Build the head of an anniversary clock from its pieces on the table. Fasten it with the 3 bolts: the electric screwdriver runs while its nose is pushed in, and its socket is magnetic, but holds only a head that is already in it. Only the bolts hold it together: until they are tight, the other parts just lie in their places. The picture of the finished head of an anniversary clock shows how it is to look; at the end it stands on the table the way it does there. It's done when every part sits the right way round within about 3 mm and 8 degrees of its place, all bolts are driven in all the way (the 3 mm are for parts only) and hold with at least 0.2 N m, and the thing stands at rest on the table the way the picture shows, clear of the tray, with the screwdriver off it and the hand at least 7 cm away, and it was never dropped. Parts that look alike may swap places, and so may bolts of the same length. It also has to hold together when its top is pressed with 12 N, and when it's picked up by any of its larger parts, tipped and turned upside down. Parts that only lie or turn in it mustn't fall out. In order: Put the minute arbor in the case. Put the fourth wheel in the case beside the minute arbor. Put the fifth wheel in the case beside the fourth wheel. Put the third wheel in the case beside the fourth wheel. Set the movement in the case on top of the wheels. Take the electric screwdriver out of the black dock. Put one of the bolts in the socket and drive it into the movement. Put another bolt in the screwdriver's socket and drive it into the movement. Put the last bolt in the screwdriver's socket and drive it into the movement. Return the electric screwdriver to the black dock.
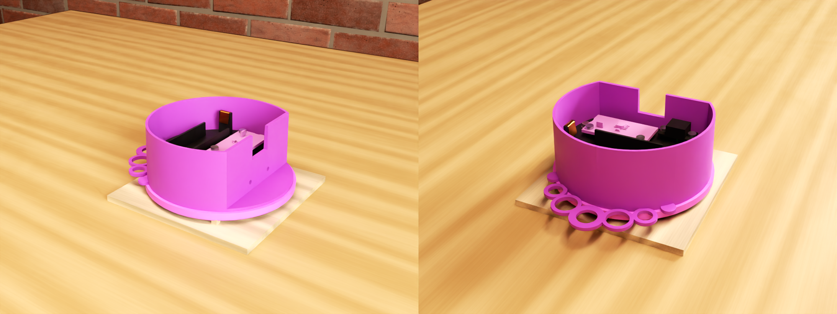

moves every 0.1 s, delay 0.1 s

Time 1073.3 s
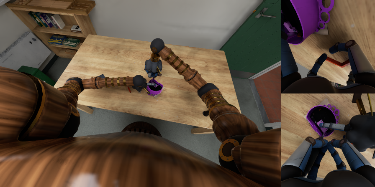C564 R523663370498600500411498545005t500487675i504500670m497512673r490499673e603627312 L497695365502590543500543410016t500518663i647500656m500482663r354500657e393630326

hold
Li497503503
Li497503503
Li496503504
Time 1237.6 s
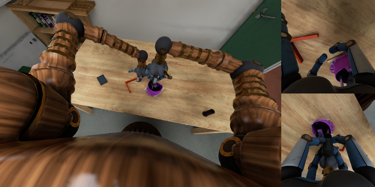C565 R526647350498600500402498518030t500475678i524500677m500524678r475500678e626588319 L502692381499600500550501587016t500518663i646500658m500482663r354500658e418562364

Rt502521488
Rt502521488
Rt502521488
Rt502521488
Rt502521488
Rt502521488
Rt502521488
Rt502521488
Rt502521488
Rt502521488
Rt502521488
Rt502521488
Rt502521488r526500486
Rt502521488
Rt501521488r526500485
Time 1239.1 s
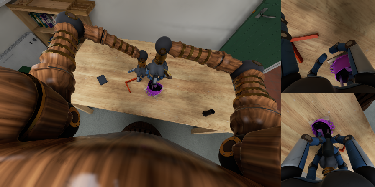C565 R526647350498600500402498518030t500475678i524500677m500524678r475500678e626588319 L502692381499600500550501587016t500518663i646500658m500482663r354500658e418562364

Rt501521488
Rt501521488
Rt501521488
Rt501521488
Rt501521488
Rt501521488
Rt501521488
Rt501521488
Rt501521488
Rt501521488
Rt501521488
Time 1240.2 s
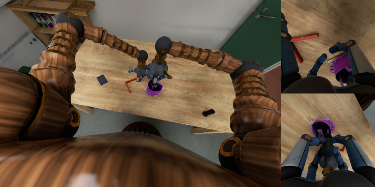C565 R526647350498600500402498518030t500475678i524500677m500524678r475500678e626588319 L502692381499600500550501587016t500518663i646500658m500482663r354500658e418562364

Rt501521488
Rt501521488i474500484
Rt501521488
Rt501521488
Rt501521488
Rt501521488
Rt501521488
Rt501521488
Rt501521488
Rt501521488
Rt501521488
Rt501521488
Rt501521488
Rt501521488
Rt501521488
Rt501521488
Rt501521488
Rt501521488
Rt501521488
Rt501521488
Rt501521488
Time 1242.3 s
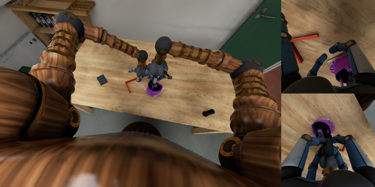C565 R526647350498600500402498518030t500475678i524500677m500524678r475500678e626588319 L502692381499600500550501587016t500518663i646500658m500482663r354500658e418562364

Rt501521488
Rt501521488i474501485
Rt501521488
Rt501521488
Rt501521488
Rt501521488
Rt501521488
Rt501521488
Rt501521488
Rt501521488
Rt501521488
Rt501521488
Rt501521488
Rt501521488
Rt501521488i474500485m501471482
Rt501521488
Rt501521488r527500484
Rt501521488
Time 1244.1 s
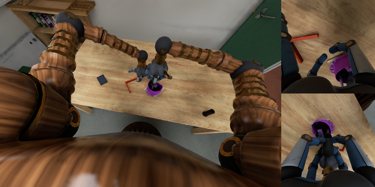C565 R526647350498600500402498518030t500475678i524499677m500524678r475500678e626588319 L502692381499600500550501587016t500518663i646500658m500482663r354500658e418562364

Rt501521488
Rt501521488
Rt501521488
Rt501521488
Rt501521488
Rt501521488i474501485m500471482
Rt501521488
Rt501521488
Rt501521488
Rt501521488
Rt501521488
Rt501521488
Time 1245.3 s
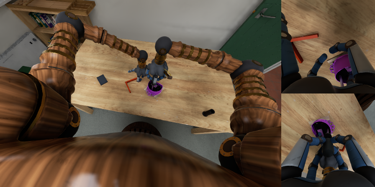C565 R526647350498600500402498518030t500475678i524499677m500524678r475500678e626588319 L502692381499600500550501587016t500518663i646500658m500482663r354500658e418562364

Rt501521488
Rt502521488
Rt502521488
Rt502521488r526499485
Rt502521488
Rt502521488
Rt502521488
R500499500t502521488
Rt502521488
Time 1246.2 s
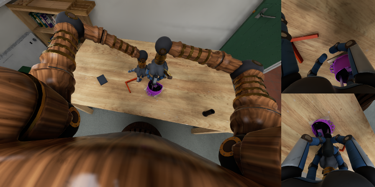C565 R526647350498600500402498518030t500475678i524499677m500524678r475500678e626588319 L502692381499600500550501587016t500518663i646500658m500482663r354500658e418562364

R500500500t502521488m500471482
R500500499t502521488
R500500499t502521488
R500500499t502521488
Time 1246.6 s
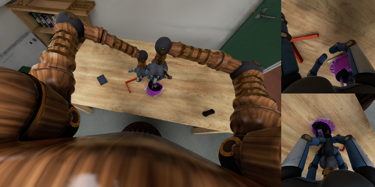C565 R526648351498600500402498518030t500475678i524500677m500524678r475500678e626589319 L502692381499600500550501587016t500518663i646500658m500482663r354500658e418562364

R500501499t502521488
R500501499t502521488
R500502499t502521488
R500503499t502521488
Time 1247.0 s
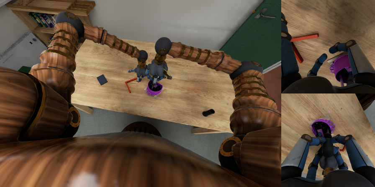C565 R526649351498600500402498518030t500475678i524500677m500524678r475500678e626589319 L502692381499600500550501587016t500518663i646500658m500482663r354500658e418562364

Rt502521488
R500502499t502521488
Rt502521488
R500502498t502521488
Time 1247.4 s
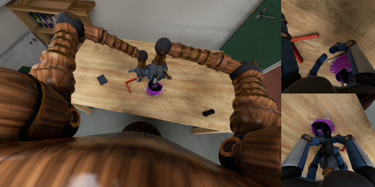C565 R526649351498600500402498518030t500475678i524499677m500524678r475500678e625589319 L502692381499600500550501587016t500518663i646500658m500482663r354500658e418563364

R500502498t502521488
Rt502521488
Rt502521488
Rt502521488
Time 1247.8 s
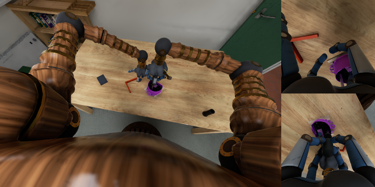C565 R526649351498600500402498518030t500475678i524499677m501524678r475500678e626589319 L502692382499600500550501587016t500518663i646500658m500482663r354500658e418563364

Rt502521488
Rt502521488m499471482
Rt502521488i474502485
Rt502521488
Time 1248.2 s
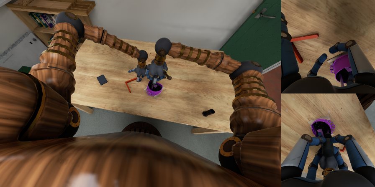C565 R526649351498600500402498518030t500475678i524500677m500524678r475500678e626589319 L502692382499600500550501587016t500518663i646500658m500482663r354500658e418563364

R500500499t502521488
R500499499499500499500t502521488
R500498498t502521488
R500497498t502521488
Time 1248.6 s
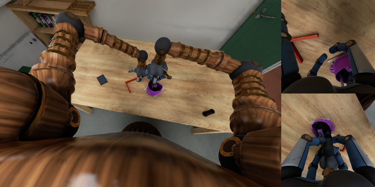C565 R526648351499600499402499518030t500475678i524500677m500524678r475500678e625589319 L502692381499600500550501587016t500518663i646500658m500482663r354500658e418562364

Rt502521488
Rt502521488
Rt502521488i474501485m500471482
Rt502521488
Rt502521488
Rt502521488
Rt502521488
Rt502521488
Rt502521488
Rt502521488
Rt502521488
Rt502521488
Rt502521488i474500484
Rt502521488
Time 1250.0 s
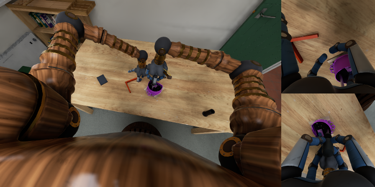C565 R526648351499600499402499518030t500475678i524500677m500524678r475500678e625589319 L502692381499600500550501587016t500518663i646500658m500482663r354500658e418562364

Rt502521488
Rt502521488r526500485
Rt502521488
Rt502521488
Rt502521488
Rt502521488
Rt502521488
Rt502521488
Rt502521488
Rt502521488
Rt502521488
Rt502521488
Rt502521488
Rt502521488
Rt502521488
Rt502521488
Rt502521488
Rt502521488
Rt502521488
Rt502521488
Rt502521488
Rt502521488
Rt502521488
Rt502521488
Rt502521488
Rt502521488
R500497498t502521488
R499496498t502521488
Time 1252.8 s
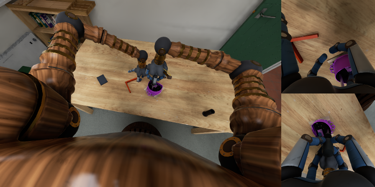C565 R526648350499600499402499518030t500475678i524500677m500524678r475500678e625589319 L502692381499600500550501587016t500518663i646500658m500482663r354500658e418562364

R499496498t502521488
Rt502521488m500471482
Rt502521488
Rt502521488
Rt502521488
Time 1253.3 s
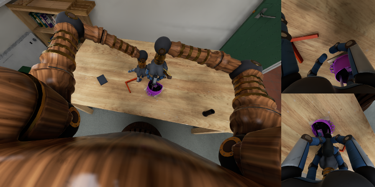C565 R526648350499600499402499518030t500475678i524500677m500524678r475500678e625588319 L502692381499600500550501587016t500518663i646500658m500482663r354500658e418562364

Rt502521488
Rt502521488
Rt502521488
Rt502521488
Rt502521488
Rt502521488
Rt502521488
Rt502521488
Rt502521488
Rt502521488
Rt502521488
Rt502521488
Rt502521488
Rt502521488
Rt502521488
Rt502521488
Rt502521488
Rt502521488
Rt502521488
Rt502521488
Rt502521488
Rt502521488
Rt502521488
Rt502521488
Rt502521488
Rt502521488
Rt502521487
Rt502521487
Rt502521488
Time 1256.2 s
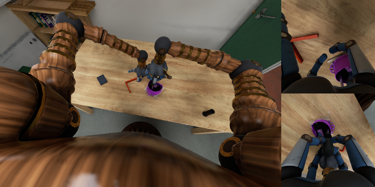C565 R526648350499600499402499518030t500475677i524500677m500524678r475500678e625588319 L502692381499600500550501587016t500518663i646500658m500482663r354500658e418562364

Rt502521488
Rt502521488
Rt502521488
Rt502521488
Rt502521488
Rt502521488
Rt502521488
Rt502521488
Rt502521488
Rt502521488
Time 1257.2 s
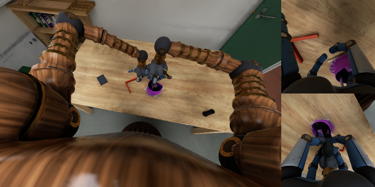C565 R526648350499600499402499518030t500475677i524500677m500524678r475500678e625588319 L502692381499600500550501587016t500518663i646500658m500482663r354500658e418562364

Rt502521488
Rt502521488
Rt502521488
R500499500t502521488
R500500500t502521488
R500500499t502521488e500498501
R500500499t502521488
R500500499t502521488
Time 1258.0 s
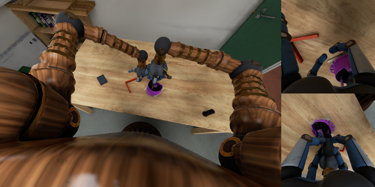C565 R526648351499600499402499518030t500475677i524500677m500524678r475500678e625588319 L502692381499600500550501587016t500518663i646500658m500482663r354500658e418562364

R500501498t502521488
R500501498t502521488
R500501499t502521488
R500500499t502521488
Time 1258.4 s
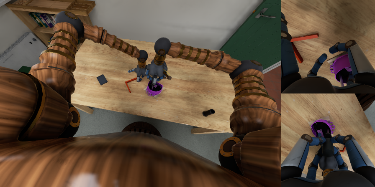C565 R526649350499600499402499518030t500475677i524500677m500524678r475500678e625588319 L502692381499600500550501587016t500518663i646500658m500482663r354500658e418562364

Rt502521488
R500499499t502521488
Rt502521488
Rt502521488
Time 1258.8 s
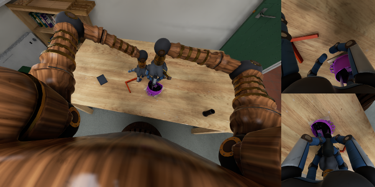C565 R526650350499600499402499518030t500475677i524500677m500524678r475500678e625589319 L502692381499600500550501587016t500518663i646500658m500482663r354500658e418562364

Rt502521488
Rt502521488
Rt502521488
Rt502521488
Rt502521488
Rt502521488
Rt502521488
Rt502521488
Rt502521488i473501484
R499499498t502521488
Rt502521488
R500499499t502521488
Rt502521488
Rt502521488
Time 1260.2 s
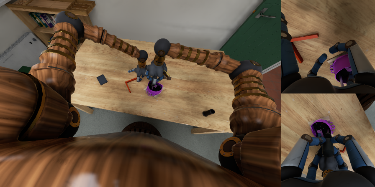C565 R526650351499600499402499518030t500475677i524500677m500524678r475500678e625589319 L502692381499600500550501587016t500518663i646500658m500482663r354500658e418562364

Rt502521488
R500499499t502521488
Rt502521488
Rt502521488
Rt502521488
R500500499t502521488
Rt502521488
Rt502521488
R500501499t502521488
Rt502521488
Rt502521488
R500501498t502521488
Rt502521488
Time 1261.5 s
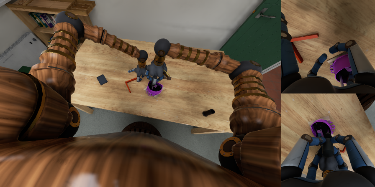C565 R526651351499600499402499518030t500475677i524500677m500524678r475500678e625589319 L502692381499600500550501587016t500518663i646500658m500482663r354500658e418562364

R500501499t502521488
R500501499t502521488
Rt502521488
R500502499t502521488
Rt502521488
Rt502521488
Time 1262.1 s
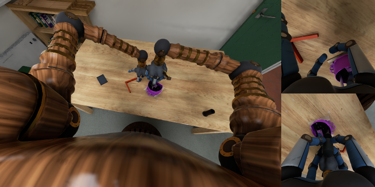C565 R526651351499600499402499518030t500475677i524500677m500524678r475500678e625589319 L502692381499600500550501587016t500518663i646500658m500482663r354500658e418562364

R500502498t502521488
Rt502521488
Rt502521488
R500502499t502521488
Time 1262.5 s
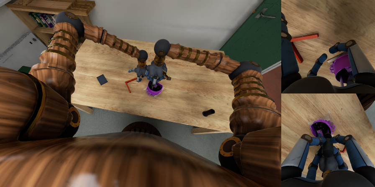C565 R526651351499600499402499518030t500475677i524500677m500524678r475500678e625590319 L502692381499600500550501587016t500518663i646500658m500482663r354500658e418562364

Rt502521488
Rt502521488
R500502498t502521488
R500503498t502521488
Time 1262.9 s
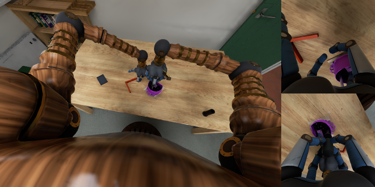C565 R526651351499600499402499518030t500475677i524500677m500524678r475500678e625590319 L502692381499600500550501587016t500518663i646500658m500482663r354500658e418562364

Rt502521488
R500502499t502521488
Rt502521488
Rt502521488
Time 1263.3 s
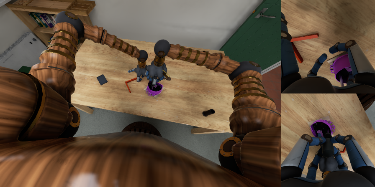C565 R526651351499600499402499518030t500475677i524500677m500524678r475500678e625590319 L502692382499600500550501587016t500518663i646500658m500482663r354500658e418562365

Rt502521488
Rt502521488
Rt502521488
Rt502521488
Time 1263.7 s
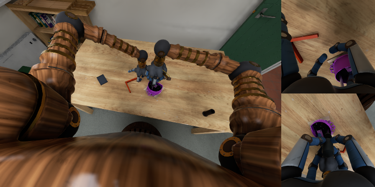C565 R526652351499600499402499518030t500475677i524500677m500524678r475500678e625590319 L502692381499600500550501587016t500518663i646500658m500482663r354500658e418562364

Rt502521488
Rt502521488
Rt502521488
Rt502521488
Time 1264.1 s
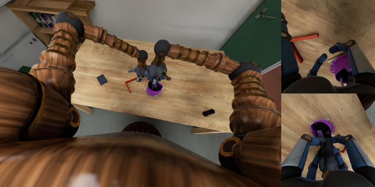C565 R526652351499600499402499518030t500475677i524500677m500524678r475500678e625590319 L502692381499600500550501587016t500518663i646500658m500482663r354500658e418562364

Rt502521488
Rt502521488
R500502499t502521488
Rt502521488
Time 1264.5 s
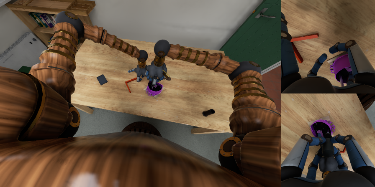C565 R526652351499600499402499518030t500475677i524500677m500524678r475500678e625590319 L502692381499600500550501587016t500518663i646500658m500482663r354500658e418562364

R500502498t502521488
R500502498t502521488
Rt502521488
R500502499t502521488
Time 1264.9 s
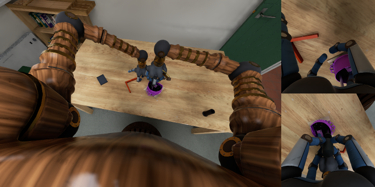C565 R526652351499600499402499518030t500475677i524500677m500524678r475500678e625590319 L502692381499600500550501587016t500518663i646500658m500482663r354500658e418562364

Rt502521488i473505484m494471482r524495485
Rt502520488i472507484m491472482r523493486
Rt502521488i472504484m496471483r525497486
Rt502521488i473502484
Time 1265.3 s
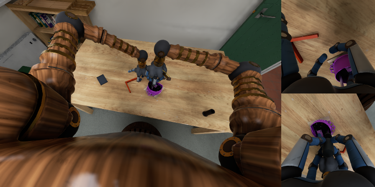C565 R526652351499600499402499518030t500475677i524500677m500524677r475499678e625590319 L502692382499600500550501587016t500518663i646500658m500482663r354500658e418562364

Rt502521488r526499485
Rt502521488
Rt502521488i474501485
Rt502521488m500471482
Rt502521488r526500485
Rt502521488
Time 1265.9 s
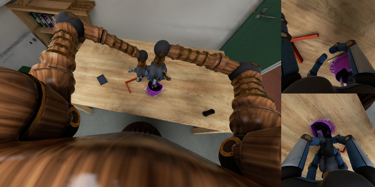C565 R526652351499600499402499518030t500475677i524500677m499524678r474500678e625590319 L502692381499600500550501587016t500518663i646500658m500482663r354500658e418562364

Rt502521488i474500485
Rt502521488
Rt502521488
Rt502521488
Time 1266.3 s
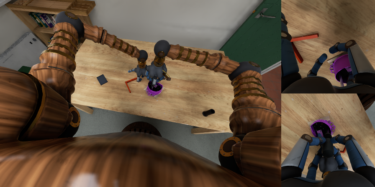C565 R526652351499600499402499518030t500475677i524500677m500524678r474500678e625590319 L502692382499600500550501587016t500518663i646500658m500482663r354500658e418562364

Rt502521488
Rt502521488
Rt502521488
Rt502521488
Rt502521488
Rt502521488
Rt502521488
Rt502521488
Rt502521488
Rt502521488
Rt502521488
Rt502521488
Rt502521488
Rt502521488
Rt502521488m500471483
Rt502521488
Rt502521488
Rt502521488m500471482
Rt502521488
Rt502521488
Rt502521488
Rt502521488r527500485
Rt502521488
Rt502521488
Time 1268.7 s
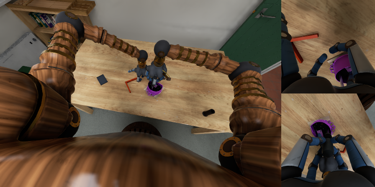C565 R526652351499600499402499518030t500475677i524500677m500524678r475500678e625590319 L502692382499600500550501587016t500518663i646500658m500482663r354500658e418562364

Rt502521488
Rt502521488
Rt502521488
Rt502521488m500471482
Rt502521488
Rt502521488
Rt502521488
Rt502521488
Rt502521488
Rt502521488
Rt502521488
Rt502521488
Rt502521488
Rt502521488
Rt502521488
Rt502521488
Rt502521488r527500484
Rt502521488
Rt502521488
Rt502521488
Rt502521488
Rt502521488
Rt502521488
Rt502521488
Rt502521488
Rt502521488
Rt502521488
Rt502521488
Rt502521488
Rt502521488r527499484
Rt502521488
Rt502521488
Rt502521488
Rt502521488i474501485
Rt502521488
Rt502521488
Rt502521488
Rt502521488
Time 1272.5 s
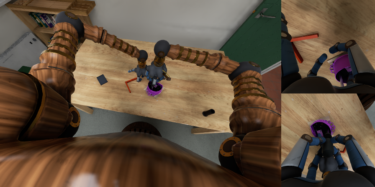C565 R526652351499600499402499518030t500475677i524500677m500524678r475500678e625590319 L502692382499600500550501587016t500518663i646500658m500482663r354500658e418562364

Rt502521488
Rt502521488
Rt502521488 L500503499
Rt502521488 L500508499e504505501
